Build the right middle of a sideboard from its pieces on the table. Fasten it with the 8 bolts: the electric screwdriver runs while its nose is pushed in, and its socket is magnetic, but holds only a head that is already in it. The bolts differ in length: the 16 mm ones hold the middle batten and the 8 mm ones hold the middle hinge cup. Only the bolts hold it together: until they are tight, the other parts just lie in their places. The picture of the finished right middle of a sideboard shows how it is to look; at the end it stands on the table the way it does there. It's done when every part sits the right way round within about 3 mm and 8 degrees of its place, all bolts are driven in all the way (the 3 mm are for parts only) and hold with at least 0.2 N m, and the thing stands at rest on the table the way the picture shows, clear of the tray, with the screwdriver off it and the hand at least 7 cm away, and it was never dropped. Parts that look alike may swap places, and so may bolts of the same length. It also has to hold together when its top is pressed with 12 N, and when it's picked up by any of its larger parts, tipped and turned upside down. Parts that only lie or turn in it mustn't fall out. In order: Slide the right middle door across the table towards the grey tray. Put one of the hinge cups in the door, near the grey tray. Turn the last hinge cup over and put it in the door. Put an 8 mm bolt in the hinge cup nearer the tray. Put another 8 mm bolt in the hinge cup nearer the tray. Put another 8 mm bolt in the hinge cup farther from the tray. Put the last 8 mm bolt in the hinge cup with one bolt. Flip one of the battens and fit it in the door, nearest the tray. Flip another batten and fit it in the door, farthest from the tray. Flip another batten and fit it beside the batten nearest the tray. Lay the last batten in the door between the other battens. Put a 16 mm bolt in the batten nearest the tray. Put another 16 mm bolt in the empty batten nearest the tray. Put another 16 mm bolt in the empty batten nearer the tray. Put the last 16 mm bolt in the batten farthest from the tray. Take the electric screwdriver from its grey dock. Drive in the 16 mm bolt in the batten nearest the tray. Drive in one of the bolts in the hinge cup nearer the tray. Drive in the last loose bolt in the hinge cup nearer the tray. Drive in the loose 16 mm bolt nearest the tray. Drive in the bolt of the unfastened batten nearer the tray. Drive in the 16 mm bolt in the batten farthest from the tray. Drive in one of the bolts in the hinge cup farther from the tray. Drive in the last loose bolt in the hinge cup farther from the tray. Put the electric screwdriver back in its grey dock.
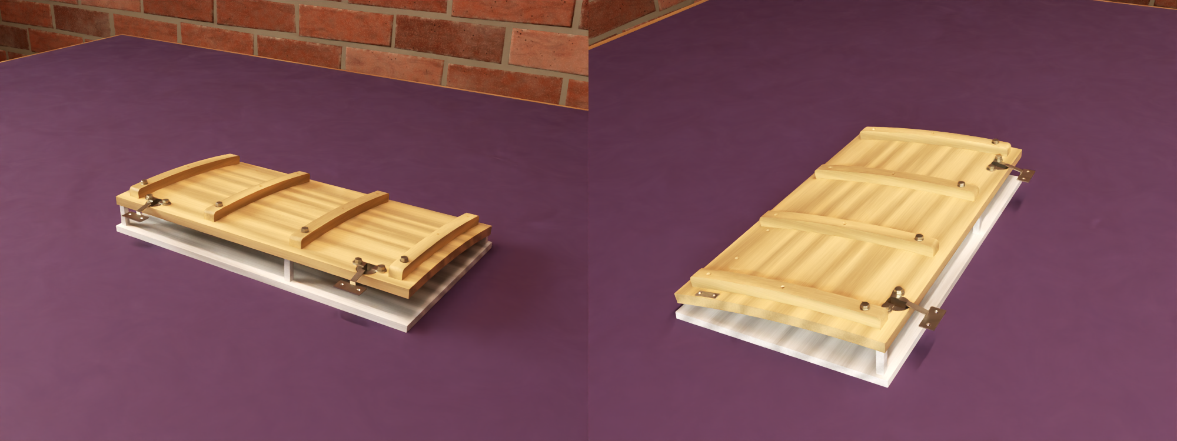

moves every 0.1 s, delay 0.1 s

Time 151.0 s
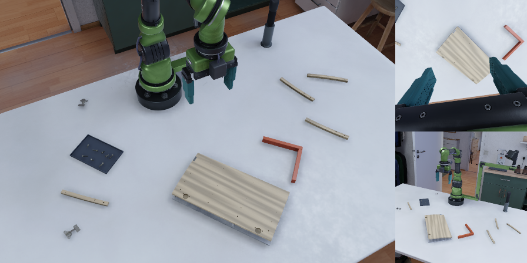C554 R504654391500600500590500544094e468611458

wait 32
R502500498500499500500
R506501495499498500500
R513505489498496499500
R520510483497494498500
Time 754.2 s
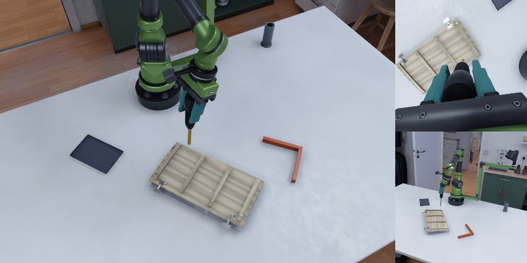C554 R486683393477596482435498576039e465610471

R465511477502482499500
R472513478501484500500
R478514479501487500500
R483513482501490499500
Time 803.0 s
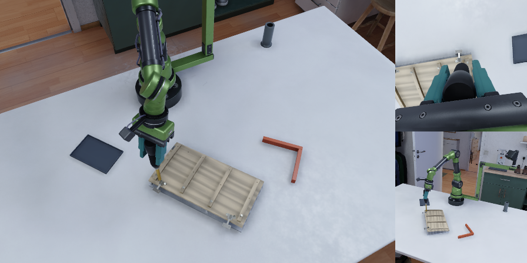C554 R466697371488597479412500548039e463611455

hold
hold
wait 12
R500501499
R502501498
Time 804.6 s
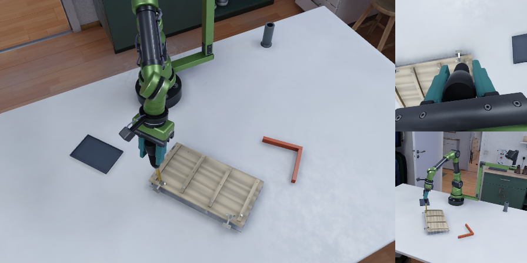C554 R466697371488597479412500548039e463611455

R503500497
R502500499
R501500502
R498500503
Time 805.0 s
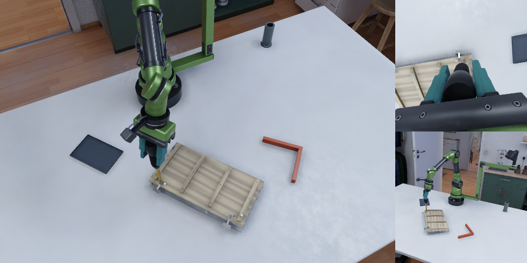C554 R467697371487597479412498548039e463611455

R495500502
R495500500
R496501498
R499501497
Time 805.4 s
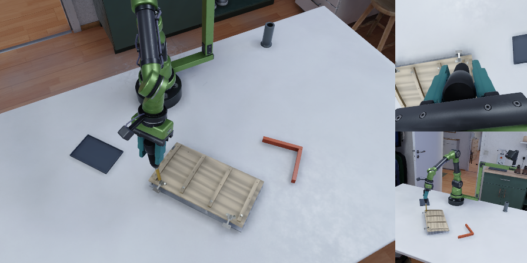C554 R466697372489597478412501548039e463611455

R502501496
R503501498
R503501499
R501501500
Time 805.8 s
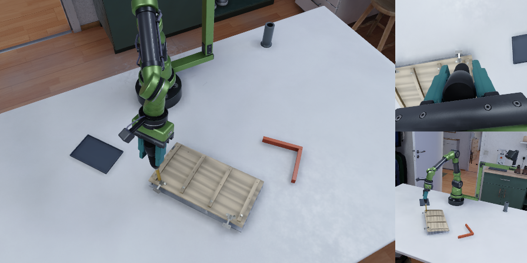C554 R466697371488597479412499548039e463611454

R499501501
hold
hold
hold
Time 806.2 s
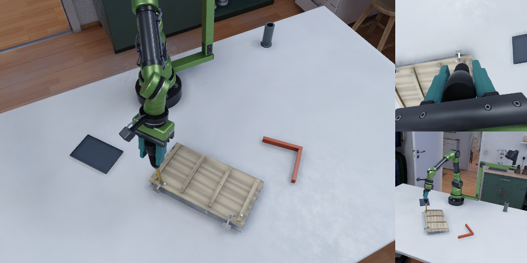C554 R466697371488597478412500548039e463611455

hold
hold
hold
hold
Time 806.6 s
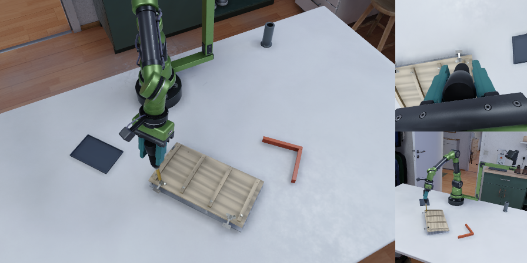C554 R466697371488597478412500548039e463611455

hold
hold
hold
hold
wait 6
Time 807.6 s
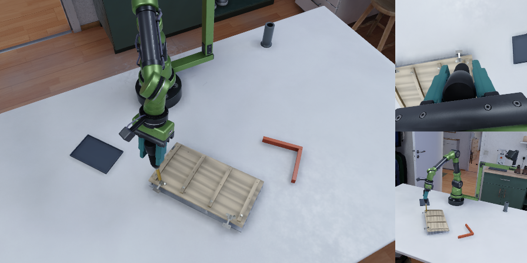C554 R466697371488597478412500548039e463611455

hold
hold
hold
hold
hold
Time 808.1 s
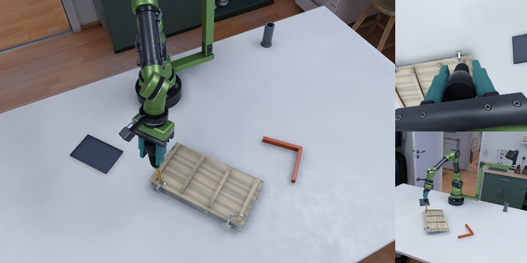C554 R466697371488597478412500548039e463611455

hold
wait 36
R500500499
hold
R500499500
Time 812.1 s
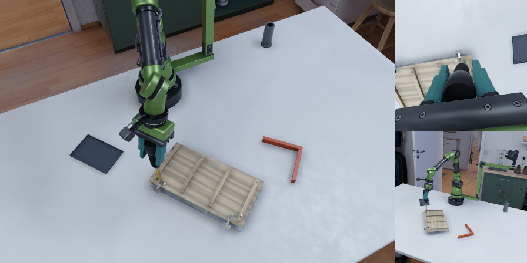C554 R466697371488597479412500548039e463611454

R500499500499500501500
R501499500498500502500
R501499500498500502500
hold
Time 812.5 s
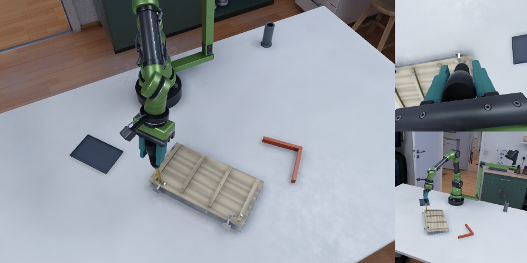C554 R467697371486596477412499548039e463611455

hold
hold
R501500500
hold
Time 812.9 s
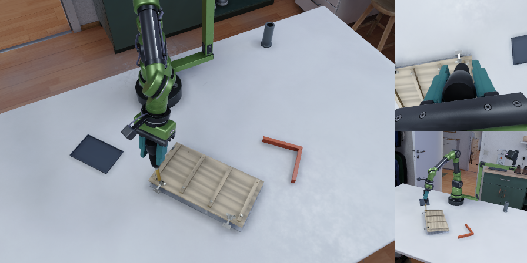C554 R467697371486596477412498548039e463611455

hold
hold
hold
hold
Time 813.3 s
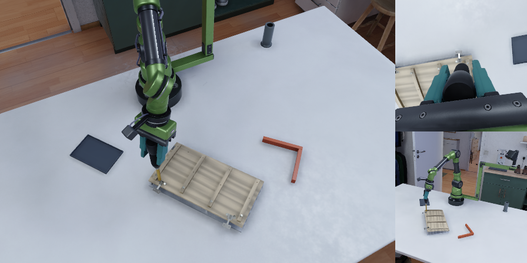C554 R467697372486596477412498548039e463611455

hold
hold
hold
hold
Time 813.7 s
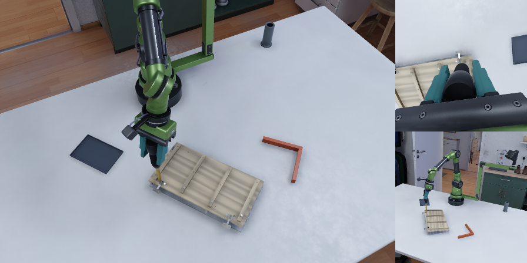C554 R467697372486596477412498548039e463611455

hold
hold
hold
hold
hold
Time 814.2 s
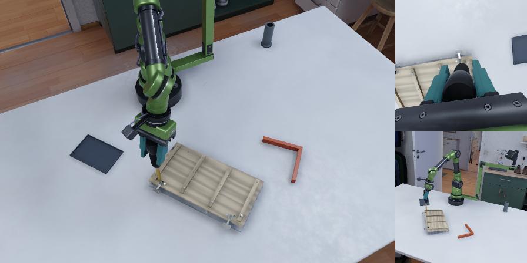C554 R467697371486596477412498548039e463611455

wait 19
R499500499
hold
hold
R499500499
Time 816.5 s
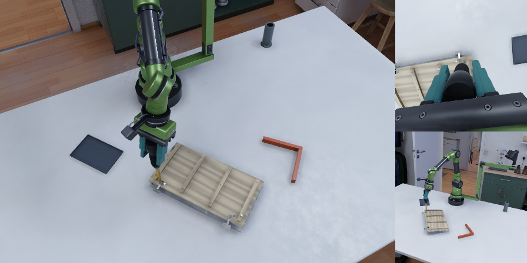C554 R467697371486596477412499548039e463611455

hold
hold
hold
hold
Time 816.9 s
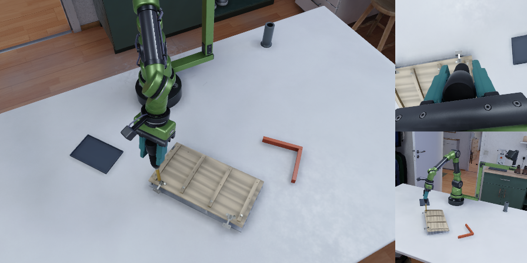C554 R467697371486596477412499548039e463611455

hold
hold
hold
hold
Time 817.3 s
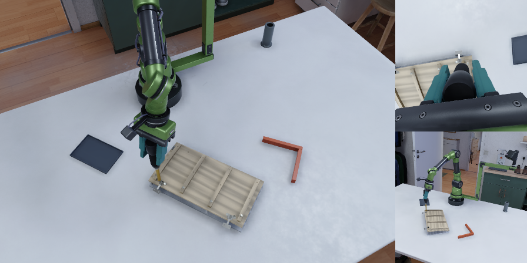C554 R467697371486596477412499548039e463611455

hold
hold
hold
hold
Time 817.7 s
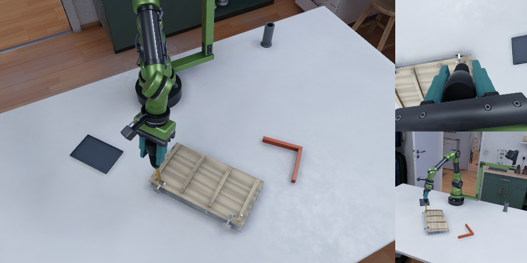C554 R467697371486596477412499548039e463611455

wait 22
R500501499
R499502498
hold
R500501498
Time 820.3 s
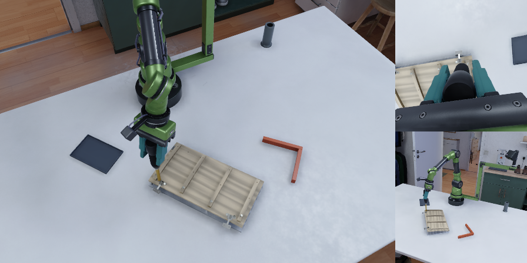C554 R466697371486596478412498548039e463611455

R501501498
R502501499
R501501500
R499501500
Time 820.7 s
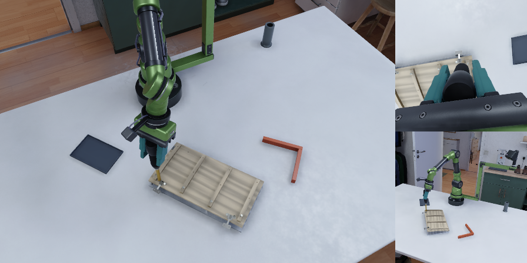C554 R467697371486596478412498548039e463611455

R497500500
R497500500
R497501499
hold
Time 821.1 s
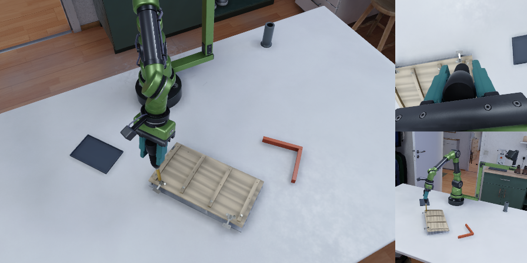C554 R466697371487596477412499548039e463611455

R499501498
hold
R501502499
hold
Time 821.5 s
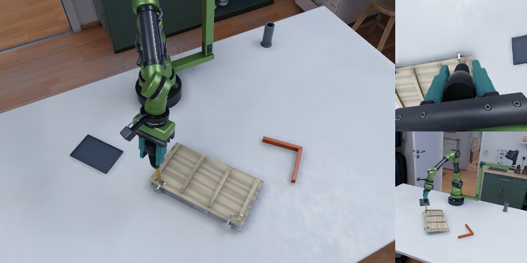C554 R466697371486596477412499548039e463611455

hold
hold
R499501499
hold
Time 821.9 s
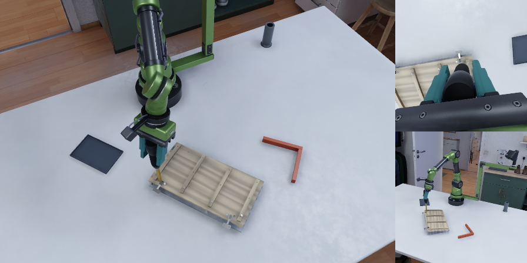C554 R467697371486596478412499548039e463611455

hold
hold
hold
hold
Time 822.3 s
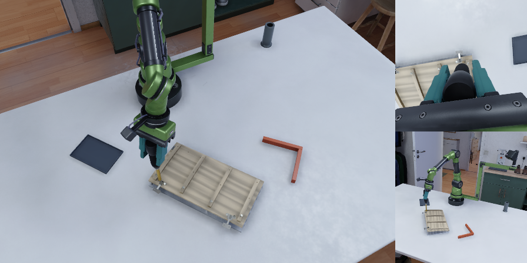C554 R467697371486596477412499548039e463611455

hold
hold
hold
hold
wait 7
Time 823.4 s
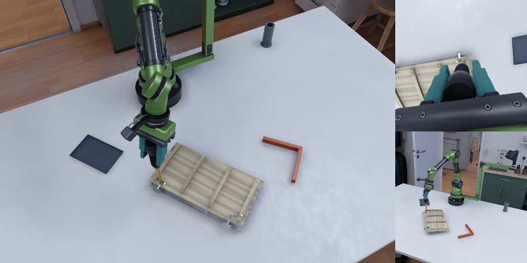C554 R467697371486596477412499548039e463611455

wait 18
R499500500
R499498500
R499497500
R500495500500504501500
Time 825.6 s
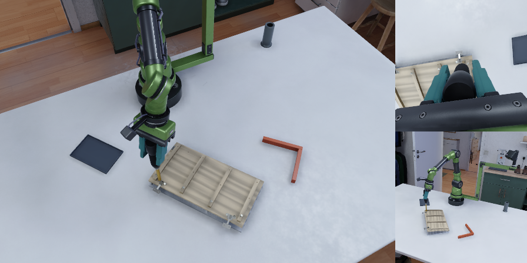C554 R466697371486596477412499548039e463611455

R501492500500509500500
R501492500500516500500
R500493500500524500500
R500495501500531500500
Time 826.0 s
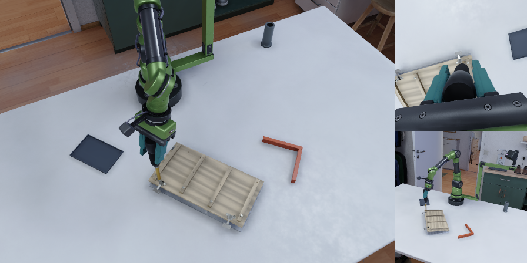C554 R466694371481596480423498564039e464611454

R500497501500536500500
R500498501500539500500
R500499501500539500500
R501499502500539500500e510506484
